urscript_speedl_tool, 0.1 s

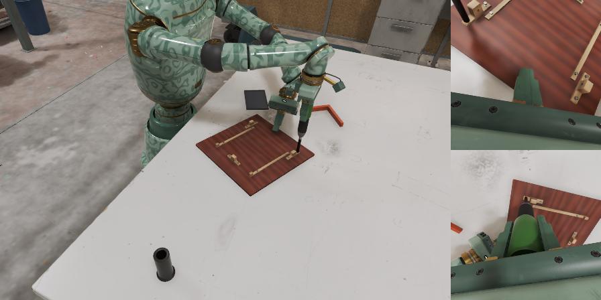R 262 610 839, 1 100 -1, -44 0 -90, 37. L 198 769 961, -32 70 -63, -89 0 45, 0. Base. Camera 792, 0 68 74, 100 0 0

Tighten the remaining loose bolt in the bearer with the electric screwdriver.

speedl(in_tool([-0.023, 0.042, -0.083, 0.00, 0.00, 0.00]), a=5) # right
rq_move(253) # right
speedl(in_tool([0.000, 0.000, 0.000, 0.00, 0.00, 0.00]), a=5) # left
rq_move(254) # left
set_base([0.000, 0.000, 0.00])
